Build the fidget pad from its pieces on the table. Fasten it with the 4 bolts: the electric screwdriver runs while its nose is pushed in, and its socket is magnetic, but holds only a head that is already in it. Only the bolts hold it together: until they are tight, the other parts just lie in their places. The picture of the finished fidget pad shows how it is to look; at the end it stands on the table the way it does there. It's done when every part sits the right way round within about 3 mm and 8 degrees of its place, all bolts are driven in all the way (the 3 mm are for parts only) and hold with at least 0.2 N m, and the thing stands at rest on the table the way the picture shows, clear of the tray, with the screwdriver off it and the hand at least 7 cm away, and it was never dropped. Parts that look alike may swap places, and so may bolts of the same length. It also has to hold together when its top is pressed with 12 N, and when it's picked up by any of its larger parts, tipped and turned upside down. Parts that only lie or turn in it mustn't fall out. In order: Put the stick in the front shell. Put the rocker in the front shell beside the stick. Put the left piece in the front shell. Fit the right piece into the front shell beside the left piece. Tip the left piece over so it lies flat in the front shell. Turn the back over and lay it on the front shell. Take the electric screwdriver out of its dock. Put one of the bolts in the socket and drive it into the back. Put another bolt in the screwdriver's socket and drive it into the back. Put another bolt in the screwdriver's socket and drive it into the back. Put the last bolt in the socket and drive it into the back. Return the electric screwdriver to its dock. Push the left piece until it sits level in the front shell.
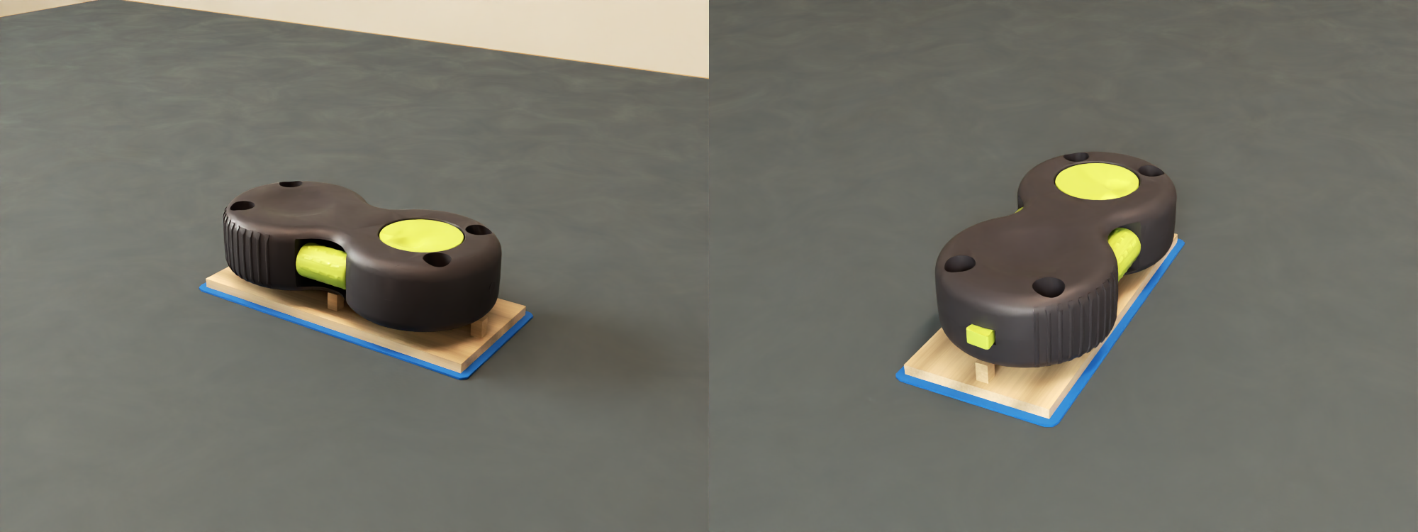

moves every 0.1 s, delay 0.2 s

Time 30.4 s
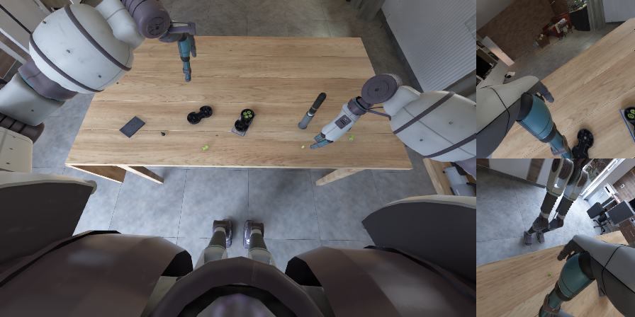C568 R596653338510596525423523440077t522490653i522620654m508554593e664581250 L456608391501600500494500400075t522510653i522384655m509445593e361579299

R473525503489505505500i500495500 L467531484497507490500t500495499i500511492
R475525503489505505500i500494500 L468532484497507490500t499494499i501510487
R479522503490505505500t500501499i500494500 L469533484497507490500t500492500i503509484
R486515501493503503500t500503499i500494500 L469533485497507490500t500492498i502509489
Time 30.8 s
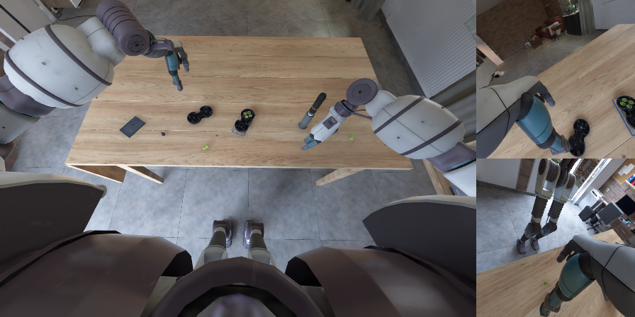C568 R587661338505599511419510443068t522496654i522613654m508554593e658591256 L446619385512599495486497401055t522497654i522398651m509445593e350577284

R491509500496502502500i500494499 L467534485497507489500t501490491i502509494
Rt500504500i500494497 L465536484497507489500t502489484i501510499
Rt500506500i500494493 L464539483497507490500t502489482i501505500
R500500500t500506500i501495491 L466539484497506490500t501491488i500504500
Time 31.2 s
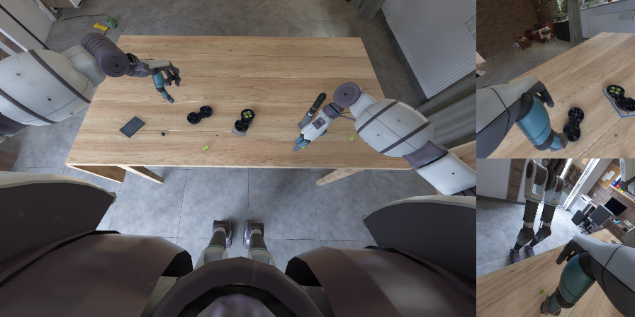C568 R580668338500600500416500446061t522498653i522606654m508554593e652598260 L434632379524597490475496403038t522486651i525411635m509445593e342571269

Rt500505500i501496492 L468538485496506490500t500491495i500502500
Rt499505500i501496492 L469537485496507490500t500491499
Rt499506500i501496492 L470536485497507490500
Rt500506500i501496493 L470536485497507490500
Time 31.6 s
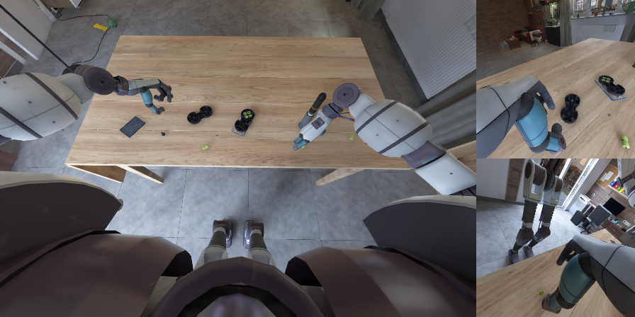C568 R579668338500600500415500447051t522505653i523597645m508554593e652599261 L420647372536592483466496406021t524473634i526418635m509445593e338567260

Rt501505499i501496496 L469536484497507491500
Rt501506493i501496498 L470536483497507491500t500499500e507520496
Rt501506490i501496499 L471535484497507491500
Rt501506490i501495500 L474532486497506492500t500503500i500501500
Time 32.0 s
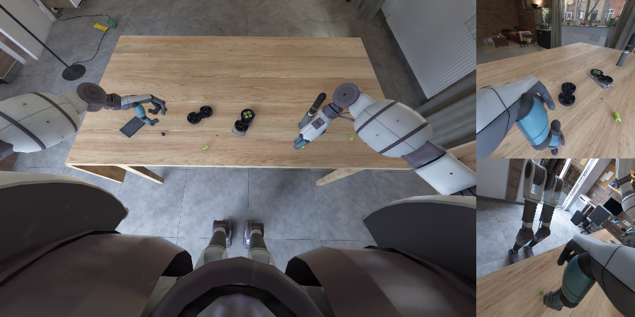C568 R579668338500600500415500447041t521511653i524592636m508554593e652599260 L408662365546585475456498410014t524467634i526418635m509445593e339573256

Rt501505491i500495500 L479531487497505494500t501500499i501503499m500500498
Rt501505491i500495500 L485520492498504496500t500499500i500500499m500501500
Rt501504492i500495500 L491511496499503497500t500498500i500499500m500500501
Rt501504495i501495500 L496505498499501499500m500500501
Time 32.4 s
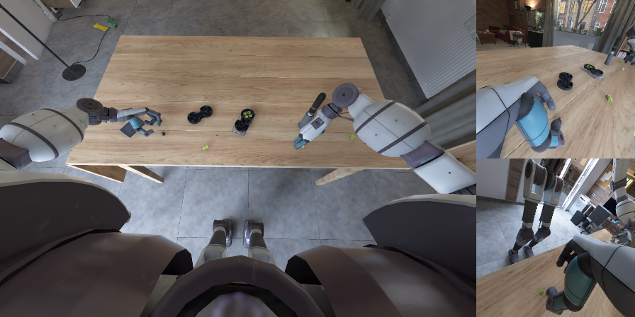C568 R579669338500600500415500447030t523520641i525586635m508554593e652599261 L398676359553578468448500414015t524467633i526419635m509445592e343583256

Rt501504498i501495500
Rt500504499i500495500
Rt500504500i500495500
Rt500505500i501495500
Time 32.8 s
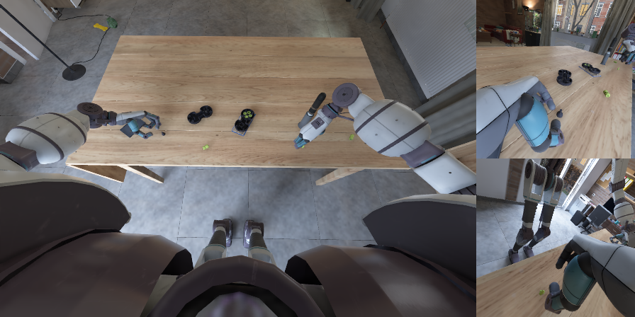C568 R579669338500600500415500447021t524526633i526580635m508554593e652599261 L395679357555577466446501416013t524465633i526418635m509446593e345586257

Rt500505500i501495500
Rt500505500i501495500
Rt500505500i500495500
Rt500505500i500495500
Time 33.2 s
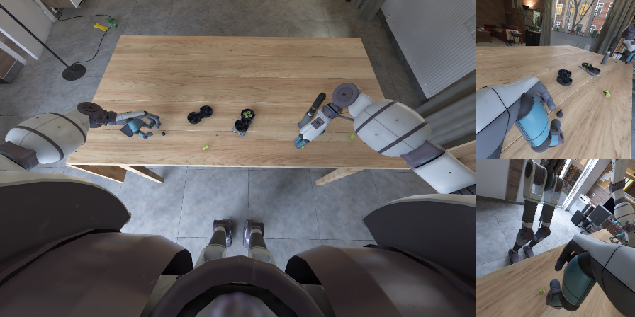C568 R579669338500600500415500447012t524532633i527574635m508554593e652599261 L395679357554577466446500416013t524465633i526418635m509446593e345586257

Rt499505500i500495500
Rt500505500
Rt500505500
Rt500506500i500499500
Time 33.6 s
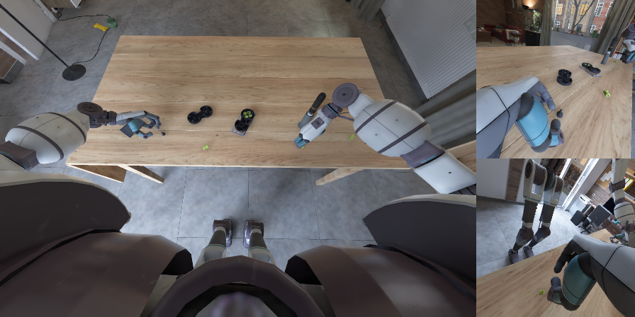C568 R579669338500600500415500447003t524538633i527567635m509554593e652599261 L395679357554577466446500416013t524465633i526418635m509446593e345586257

Rt500506500
Rt500506500
Rt500505500
Rt500505500
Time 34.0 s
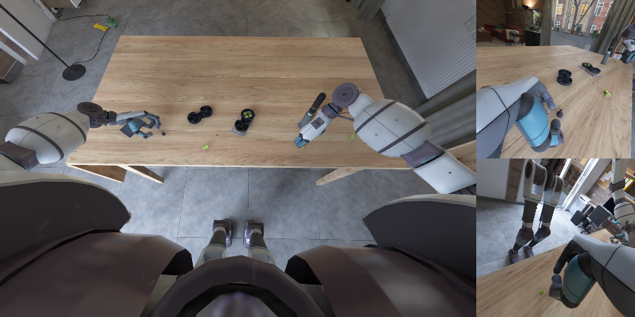C568 R579669338500600500415500447000t524544634i528566636m509554593e652599261 L395679357554577466446500416013t524465633i526418635m509446593e345586257

Rt500501499i500498499
Rt501506496i501493496m500500497
Rt502512493i503488493m500499496
Rt502516491i503485491m500499496
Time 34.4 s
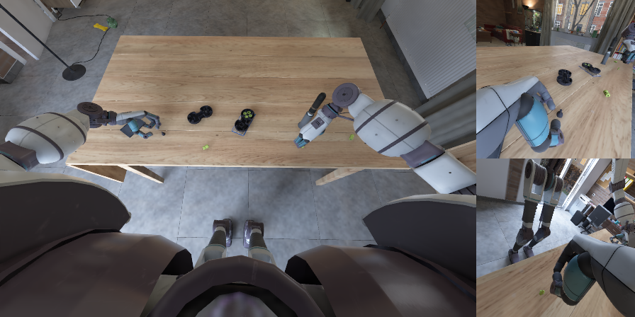C568 R579669338500600500415500447000t524548634i528566636m509554593e652599261 L395679357554577466446500416013t524465633i526418635m509446593e345586257

Rm500500496
Rm500500496
Rt503515492i503487492m500500496
Ri502488492m500500496
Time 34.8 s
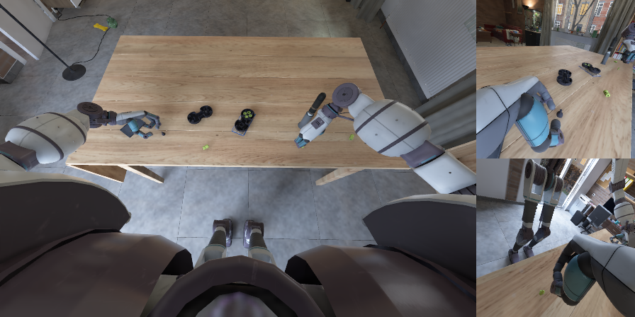C568 R579669338500600500415500447000t524550633i528563634m509554588e652599261 L395679357554577466446500416013t524465633i526418635m509446593e345586257

Rt503514492m500500496
Rm500500496
Rm500501497
hold
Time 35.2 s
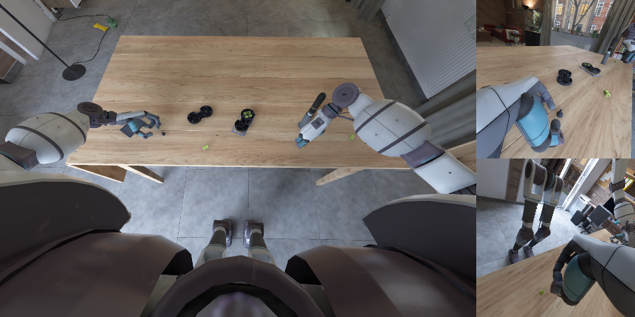C568 R579669338500600500415500447000t524550633i529563634m509554582e652599261 L395679357554577466446500416013t524465633i526418635m509446593e345586257

Rm500502499
Rt503515492i502487492m500501499
hold
L502501500
Rt503514493i503488493 L506502501
